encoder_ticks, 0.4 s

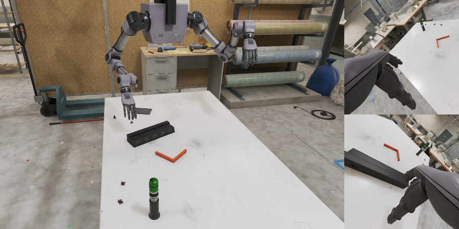R joints -39 22 120 6 -43 19, 274 -353 132, 0 0 -100, 100 -4 0, 96, tips 15 -12 123, 26 105 124, 5 106 125, -16 106 122, -40 102 103. L joints 26 36 123 55 -103 0, 499 331 460, 0 0 -100, -87 50 0, 96, tips 15 12 123, 26 -105 124, 5 -106 125, -16 -106 122, -40 -102 103. Torso joints 605. Base. Camera 1634 -738 831, -80 40 -45, 44 90 2
1601,2297,3414,2111,1554,2261,96,15,-12,123,26,105,124,5,106,125,-16,106,122,-40,102,103,2342,2460,3449,2674,881,2047,96,15,12,123,26,-105,124,5,-106,125,-16,-106,122,-40,-102,103,605,0,0,2048

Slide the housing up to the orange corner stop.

1599,2299,3414,2111,1556,2263,96,15,-12,123,26,105,124,5,106,125,-16,106,122,-40,102,103,2342,2459,3450,2673,878,2046,96,15,12,123,26,-105,124,5,-106,125,-16,-106,122,-40,-102,103,605,28,9,2174
